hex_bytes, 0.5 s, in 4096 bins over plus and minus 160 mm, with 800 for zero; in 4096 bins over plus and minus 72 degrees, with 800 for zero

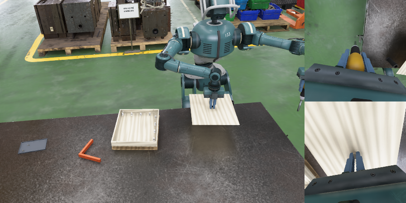R 313 898 1293, 0 100 0, 100 0 -5, 7. L 786 766 1233, -1 100 0, -99 -1 10, 36. Base. Camera 1035, -2 55 84, 100 4 0

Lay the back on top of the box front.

800800800800800800FFF800800800800800800FF97F44327FD
